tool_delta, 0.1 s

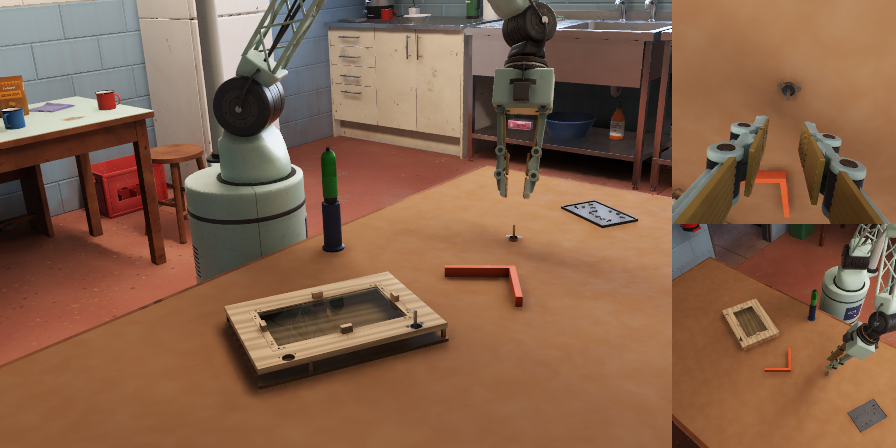R 352 455 1399, -14 91 -39, 94 1 -33, 34. Base. Camera 574, -2 35 94, 100 5 0

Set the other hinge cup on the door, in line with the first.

R490500504500518501500 B500500500
